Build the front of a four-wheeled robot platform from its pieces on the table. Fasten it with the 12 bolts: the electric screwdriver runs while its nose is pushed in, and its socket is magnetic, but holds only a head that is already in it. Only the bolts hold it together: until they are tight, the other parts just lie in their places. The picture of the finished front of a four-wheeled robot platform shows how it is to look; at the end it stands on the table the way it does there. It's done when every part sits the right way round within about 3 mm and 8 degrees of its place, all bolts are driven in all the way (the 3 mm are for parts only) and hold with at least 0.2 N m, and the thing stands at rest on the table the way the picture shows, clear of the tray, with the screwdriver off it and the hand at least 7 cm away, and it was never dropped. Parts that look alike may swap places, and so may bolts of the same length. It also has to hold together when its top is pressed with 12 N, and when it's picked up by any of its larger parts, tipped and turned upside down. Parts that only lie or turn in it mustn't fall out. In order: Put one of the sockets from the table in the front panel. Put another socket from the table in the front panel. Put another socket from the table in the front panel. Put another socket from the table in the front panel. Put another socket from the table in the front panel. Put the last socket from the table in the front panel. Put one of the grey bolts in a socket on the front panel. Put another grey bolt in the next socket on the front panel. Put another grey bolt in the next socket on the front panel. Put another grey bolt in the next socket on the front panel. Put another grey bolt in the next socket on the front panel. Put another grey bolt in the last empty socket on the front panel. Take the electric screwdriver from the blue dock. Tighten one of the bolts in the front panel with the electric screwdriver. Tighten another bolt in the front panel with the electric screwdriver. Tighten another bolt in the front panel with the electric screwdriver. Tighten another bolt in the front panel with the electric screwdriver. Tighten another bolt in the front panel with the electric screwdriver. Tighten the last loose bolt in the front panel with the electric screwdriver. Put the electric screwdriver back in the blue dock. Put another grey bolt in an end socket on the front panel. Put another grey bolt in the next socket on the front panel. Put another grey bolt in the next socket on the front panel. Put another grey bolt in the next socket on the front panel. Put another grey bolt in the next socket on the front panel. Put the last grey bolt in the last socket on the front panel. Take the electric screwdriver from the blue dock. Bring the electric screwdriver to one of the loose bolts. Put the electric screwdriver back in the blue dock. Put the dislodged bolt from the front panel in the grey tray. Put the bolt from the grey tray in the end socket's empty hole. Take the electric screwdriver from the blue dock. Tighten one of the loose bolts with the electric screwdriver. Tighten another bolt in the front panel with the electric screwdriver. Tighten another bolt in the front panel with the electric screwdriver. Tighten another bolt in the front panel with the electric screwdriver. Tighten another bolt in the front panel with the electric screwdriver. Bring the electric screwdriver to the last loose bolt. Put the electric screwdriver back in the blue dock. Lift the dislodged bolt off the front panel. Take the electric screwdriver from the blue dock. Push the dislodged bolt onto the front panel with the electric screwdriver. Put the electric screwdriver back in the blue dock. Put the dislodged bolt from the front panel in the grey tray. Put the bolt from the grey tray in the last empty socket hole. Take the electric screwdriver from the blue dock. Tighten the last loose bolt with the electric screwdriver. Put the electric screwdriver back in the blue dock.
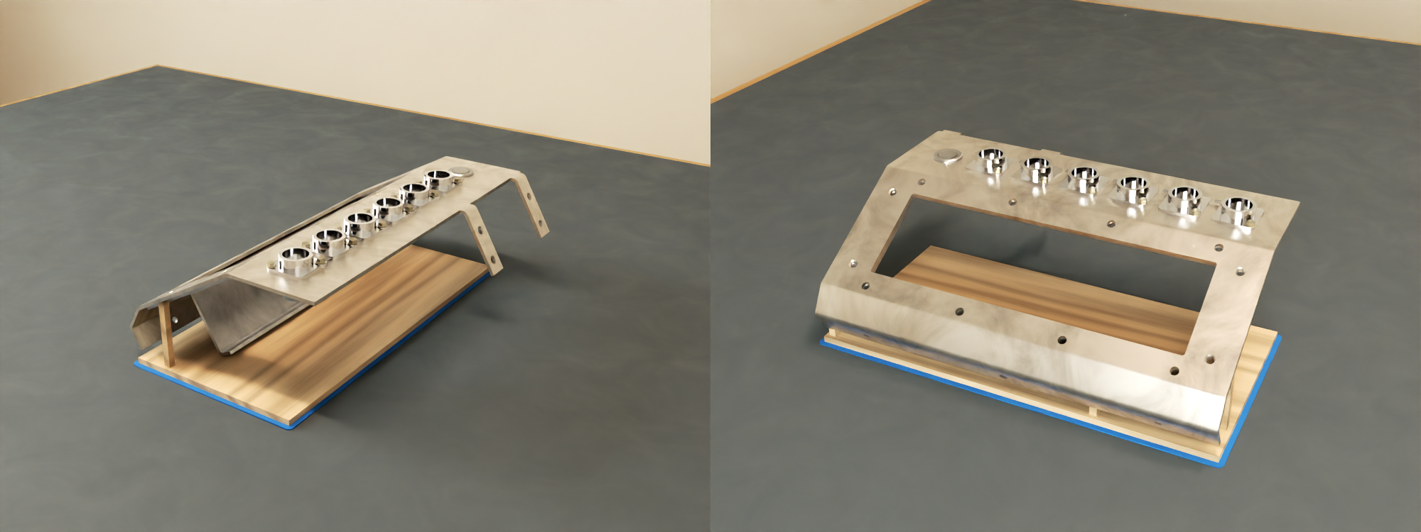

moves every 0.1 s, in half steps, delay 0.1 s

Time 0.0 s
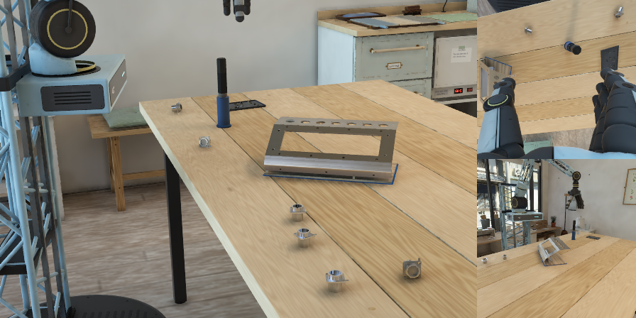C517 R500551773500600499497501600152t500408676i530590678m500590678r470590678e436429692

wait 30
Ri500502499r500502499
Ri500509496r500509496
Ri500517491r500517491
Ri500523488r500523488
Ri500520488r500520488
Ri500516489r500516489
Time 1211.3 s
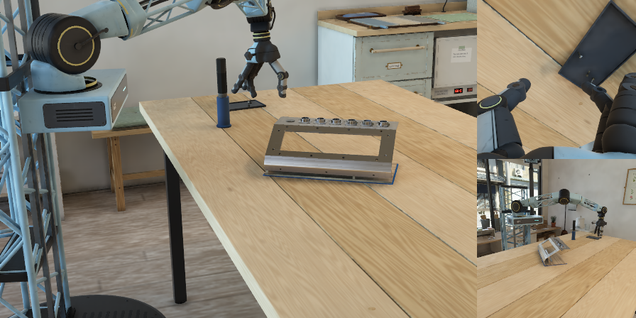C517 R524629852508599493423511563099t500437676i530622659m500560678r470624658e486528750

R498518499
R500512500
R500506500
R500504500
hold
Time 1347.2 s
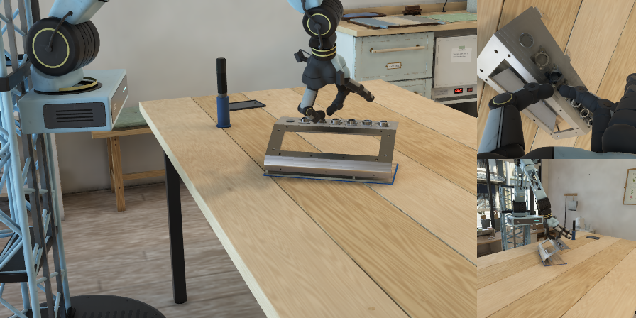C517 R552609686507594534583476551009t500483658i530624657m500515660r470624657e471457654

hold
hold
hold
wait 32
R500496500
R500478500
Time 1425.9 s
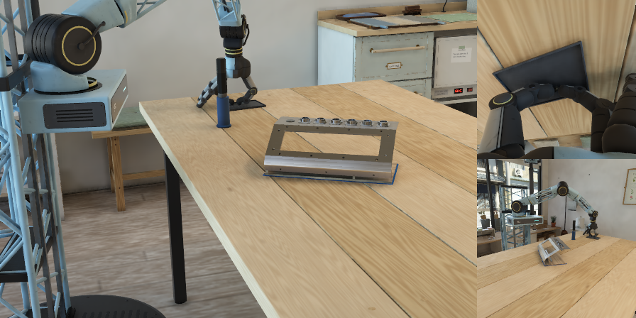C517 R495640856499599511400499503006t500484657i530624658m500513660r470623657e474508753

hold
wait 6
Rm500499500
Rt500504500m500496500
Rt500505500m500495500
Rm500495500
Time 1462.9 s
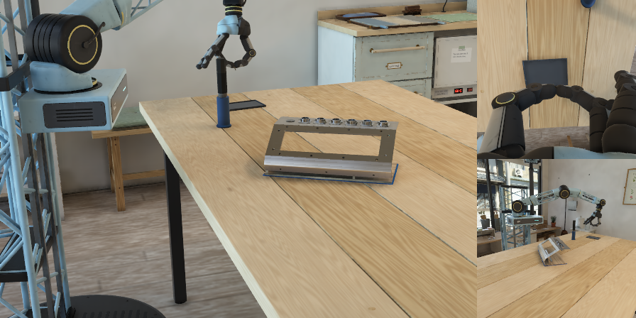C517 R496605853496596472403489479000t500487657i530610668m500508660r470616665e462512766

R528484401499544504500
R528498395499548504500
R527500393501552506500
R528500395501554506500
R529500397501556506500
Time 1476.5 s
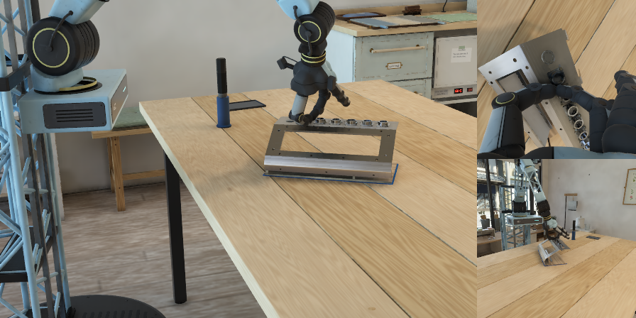C517 R543612689500593537568472568000t500487657i530610668m500508660r470616665e471457654

Rt500499500m500502500r500503498
Rt500498500i500505496m500503500r500504497
Rt500496500i500507495m500505500r500506495
Rt500498500i500508494r500506495
Ri500507494r500505495
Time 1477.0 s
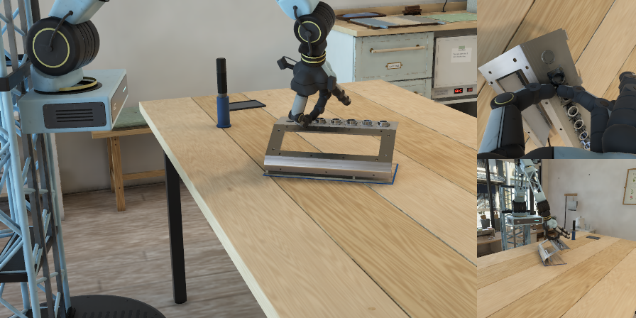C517 R543612689500593537568472568003t500485657i530619662m500511660r470619662e471457654

R500498500i500503497
R500496500i500502498m500502501r500503497
R500494500i500503498r500505496
R500490500r500505496
R499488502t500498501i500504496m500501500r500505496
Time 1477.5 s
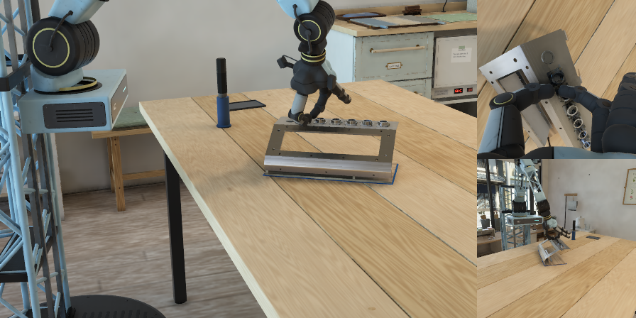C517 R543611689501593537568472568006t500485657i530622660m500514660r470621660e471457654

R499486502
R500488500m500501500
Rt500499500
R500498500
hold
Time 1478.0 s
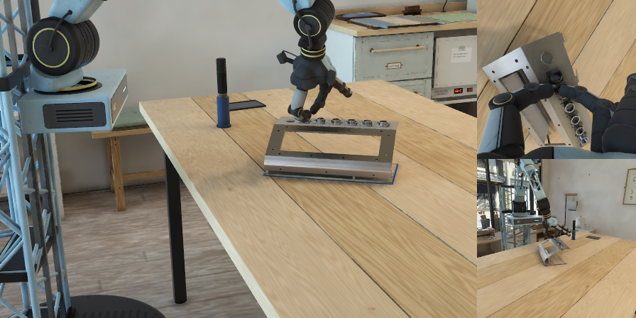C517 R543609689500593537568472568008t500483658i530625657m500515660r470624657e469455655

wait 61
R499494502t500498500m500502500
R494476508t500495500m500506500
R487456518500498500500t500491500m500509500
R479438537497490500500t500489500m500511500
R474428553493480499500t500488501m500511500
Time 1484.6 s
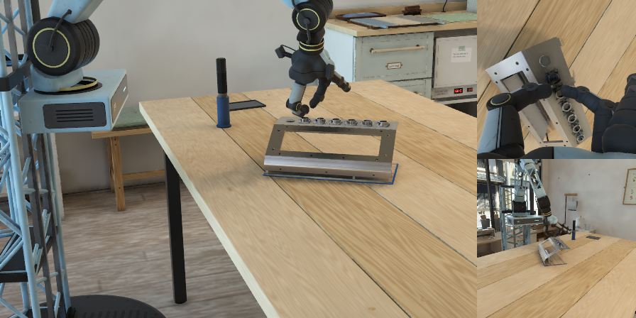C517 R542604691500593537567472569017t500479658i530625657m500519660r470624657e465452656

R467426564490472499500t500488500m500511500
R465428564487466500500t500492500
R466430565486462498500
R466432568486460498500
R464438574484458497500
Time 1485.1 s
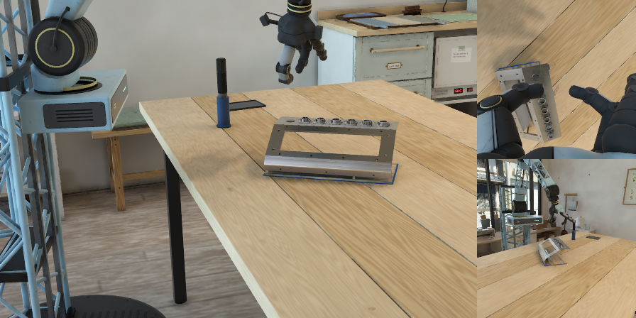C517 R533585707494596527546479586044t500465658i530625657m500533660r470625657e451443668

R462448580484456494500
R457458586485454493500
R454468586487456494500
R453482591488458493500
R451494592489460491500
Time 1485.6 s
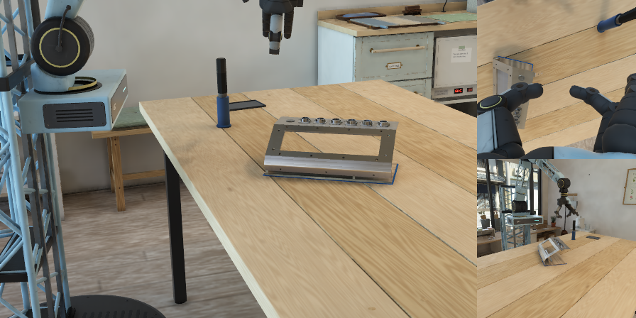C517 R522571728492599510506490599046t500464658i530625657m500533660r470625657e441439677

R451500592491464489500
R451502590492468491500
R448504590495476493500
R447508588498484496500
R447512588500492497500
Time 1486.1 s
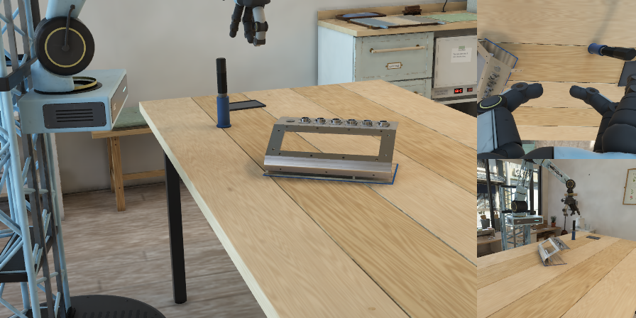C517 R509571752499600500475500597046t500464658i530625657m500533660r470625657e438439686

R448516587
R450522588
R452526588
R455526585
R458522575
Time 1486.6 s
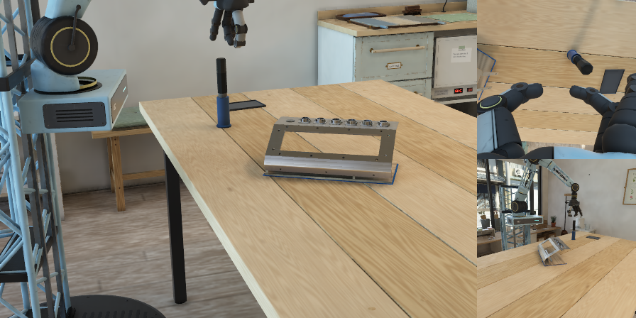C517 R495576776500600499471501596046t500464658i530625657m500533660r470625657e441442697

R468516554
R480510533e499508523
R491504514
hold
R501500498
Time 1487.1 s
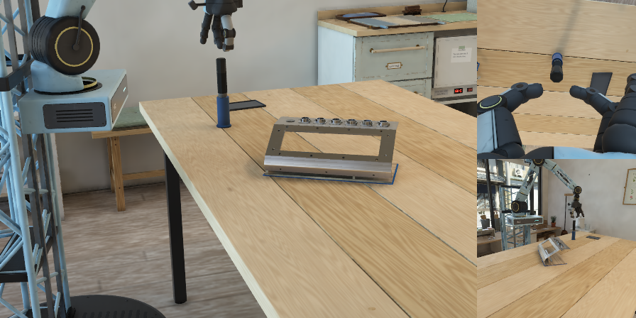C517 R488580789500600499471501596046t500464658i530625657m500533660r470625657e442445705

hold
hold
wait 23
R498500499
R491510498502498501500
R484522497503496500500
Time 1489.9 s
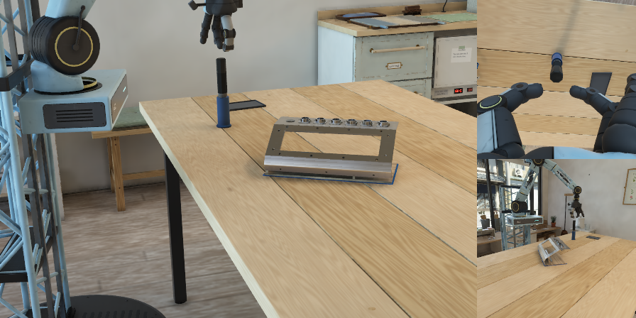C517 R488580789500600500471500596046t500464658i530625657m500533660r470625657e442445705

R487540497
R493554499503498500500
R499564502
R502564504
R500564503
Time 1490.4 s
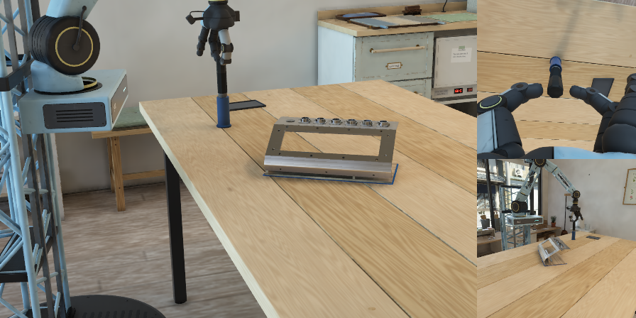C517 R485592789500600502469498595046t500464658i530625657m500533660r470625657e446448708

R502564501
R500560500
R499552502
R499536502
R498522499
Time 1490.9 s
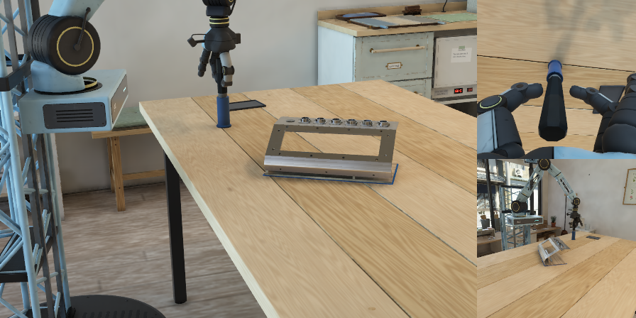C517 R485609790500600502469498595046t500464658i530625657m500533660r470625657e453455716

hold
R498502499
hold
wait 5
R501500498
R501504498
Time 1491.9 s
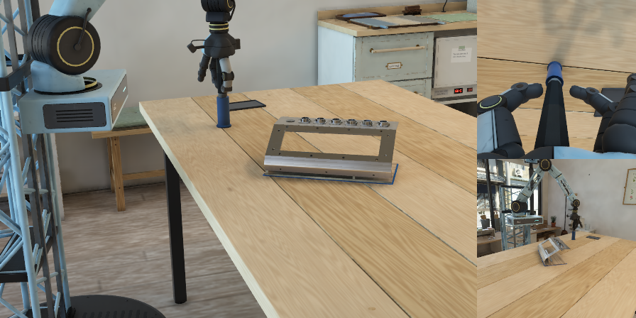C517 R485612789500600502469498595046t500464658i530625657m500533660r470625657e454456717

R501506498
R500508500
R498506499
R501506498
R501506498
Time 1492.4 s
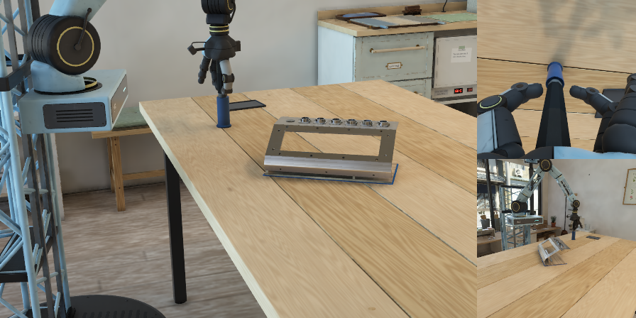C517 R485613789500600502469498595046t500464658i530625657m500533660r470625657e455457718

R501508498
R500500500
hold
hold
hold
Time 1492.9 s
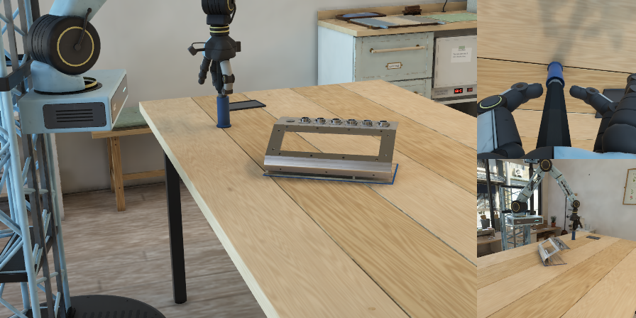C517 R485614789500600502469498595046t500464658i530625657m500533660r470625657e455457718

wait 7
R498502499498502499500
Rt500501500m500497500
R500502500t500503500m500495500
Rm500495500
Rt500503500m500495500
Rt500506500m500495500
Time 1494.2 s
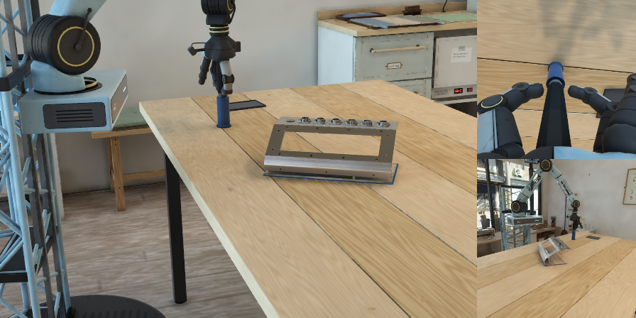C517 R485614789500600501470499595040t500466658i530625657m500530660r470625657e454457719

Rm500495500
Rm500495500
Rt500503500m500495500
Rt500503500m500495500
Rt500504500m500495500
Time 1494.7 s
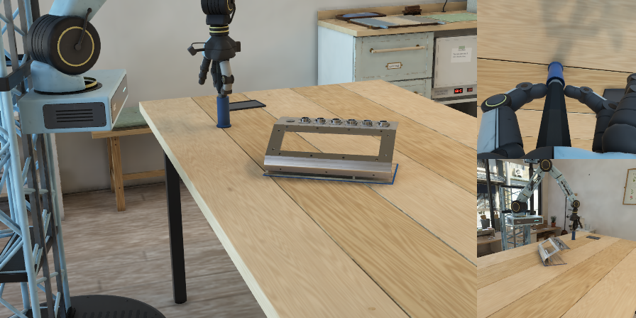C517 R485614789500600501470499595028t500472658i530625657m500523660r470625657e454457719

Rt500500499m500498499
Rt500504497i500495504m500491495r500497503
Rt500509495i500493506m500484491r500493506
Rt500511494i500493506m500481489r500493506
Ri500492506m500482490r500492506
Rt500513495i500492506m500480490r500492506
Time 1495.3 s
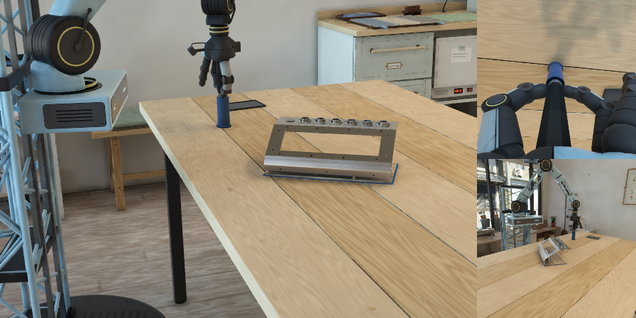C517 R485614789500600501470499595022t500474657i530619661m500519659r470619662e454457719

Ri500492506r500492506
Ri500492505r500492505
Ri500492505r500492505
Ri500492505m500480489r500493504
Ri500492505r500492504
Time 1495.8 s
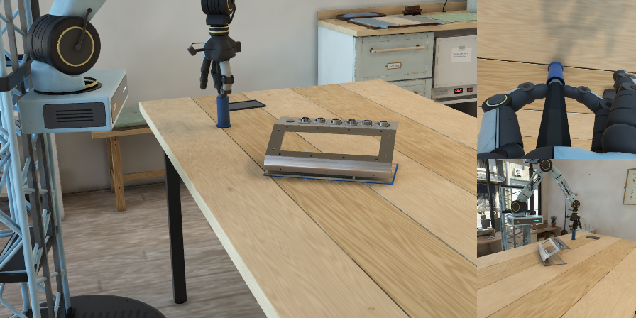C517 R485614789500600501470499595021t500475657i530607670m500519660r470607670e454457719

Ri500492504
Rr500494503
Ri500496502r500494503
Ri500497501
Ri500497501
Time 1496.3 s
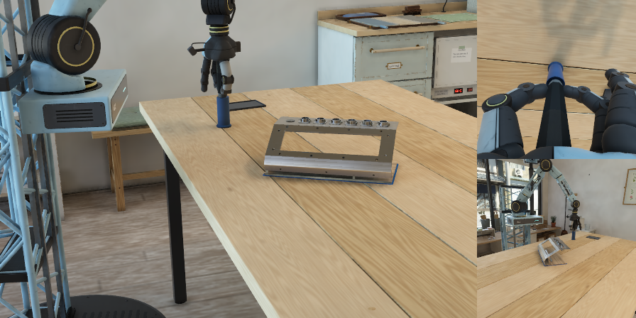C517 R485614789500600501470499595021t500475657i530597675m500519660r470598675e454457719

hold
R500500500
R500492500
R501478498
R500456497t500512494
R500436497
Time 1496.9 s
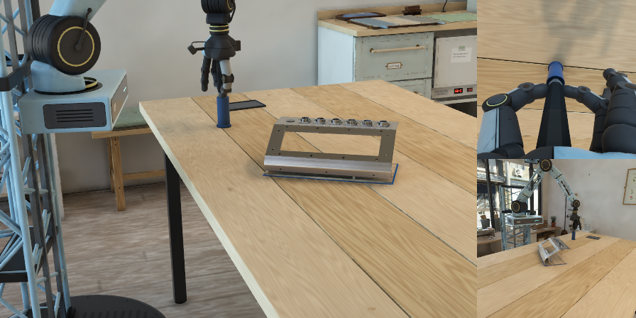C517 R485612789500600501470499595021t500475658i530594676m500519660r470595676e454456718

R500424500
R500422500
R498422499
R500430497
R500444497
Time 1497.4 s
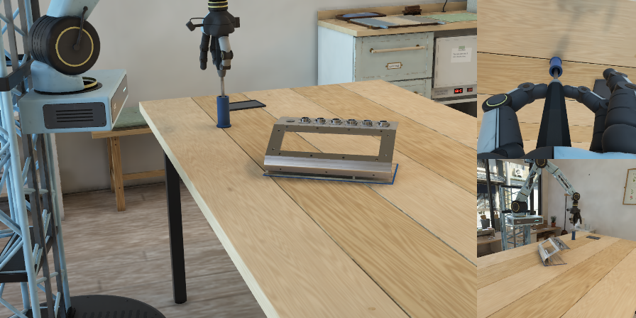C517 R485593789501600502470499595021t500475658i530594676m500519660r470595676e446448709

R500462500
R500480500
hold
hold
hold
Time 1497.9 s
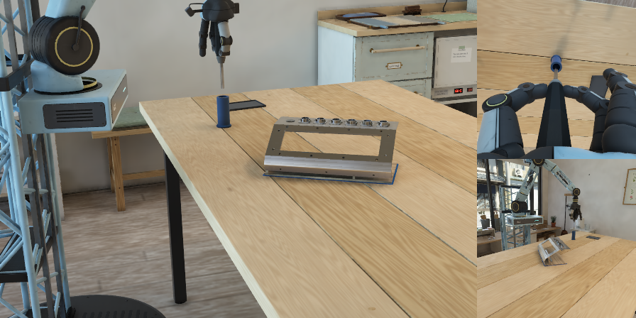C517 R485585788501600501470499595021t500475658i530594676m500519660r470595676e442445705

hold
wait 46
R508490491
R518478479m500479488
R536470460
R553470443
